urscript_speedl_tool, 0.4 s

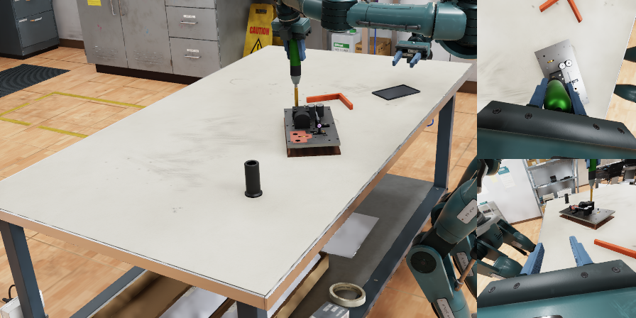R 526 633 2060, -52 21 -83, -84 -1 54, 51. L 143 523 1853, 15 96 21, 81 0 -58, 34. Base. Camera 776, -3 42 91, 100 7 0

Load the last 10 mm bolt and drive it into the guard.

speedl(in_tool([0.000, 0.000, 0.000, 0.00, 0.00, 0.00]), a=5) # right
rq_move(138) # right
speedl(in_tool([0.001, 0.000, -0.002, 0.00, 0.00, 0.00]), a=5) # left
rq_move(255) # left
set_base([0.000, 0.000, 0.000])
